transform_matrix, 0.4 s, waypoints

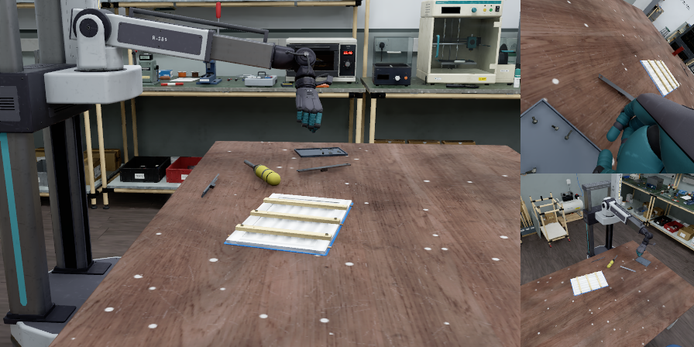R 712 -42 830, -9 6 -99, 27 -96 -9, 0, tips 17 34 104, 18 62 104, 7 35 85, -8 32 78, -18 32 71. Base. Camera 702 -1774 1165, -8 96 -26, 100 8 0
matrix: 0.960 0.265 -0.092 0.712 0.272 -0.960 0.064 -0.042 -0.071 -0.086 -0.994 0.830; gripper: 0.000; thumb: 0.017 0.034 0.104; index: 0.018 0.062 0.104; middle: 0.007 0.035 0.085; ring: -0.008 0.032 0.078; little: -0.018 0.032 0.071
base: 0.000 0.000 0.000

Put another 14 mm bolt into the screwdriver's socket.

matrix: 0.996 -0.019 -0.083 0.727 -0.010 -0.995 0.101 -0.009 -0.085 -0.100 -0.991 0.825; index: 0.018 0.062 0.105; middle: 0.007 0.036 0.086
